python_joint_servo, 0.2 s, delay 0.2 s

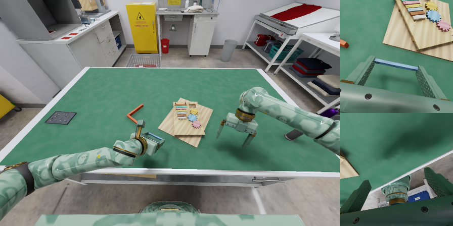R joints 62 55 -66 97 133 -119 -75, 399 -283 94, -40 19 -90, -43 -90 0, 107. L joints 41 40 -74 130 30 -83 81, 420 73 85, 63 -32 -70, -46 -89 0, 82. Torso joints 308. Base. Head 0 50. Camera 155 0 580, 65 0 -76, 0 -100 0
right.servo_j([1.074, 0.955, -1.157, 1.693, 2.317, -2.077, -1.304])
right.gripper.move(0.107)
left.servo_j([0.716, 0.699, -1.285, 2.264, 0.525, -1.456, 1.406])
left.gripper.move(0.082)
torso.move(0.308)
base.move(0.000, 0.000, 0.000)
head.move(0.001, 0.867)

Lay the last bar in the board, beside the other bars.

right.servo_j([1.076, 0.954, -1.158, 1.694, 2.317, -2.078, -1.302])
left.servo_j([0.716, 0.701, -1.285, 2.265, 0.525, -1.455, 1.405])
left.gripper.move(0.072)
base.move(0.001, -0.067, 0.000)
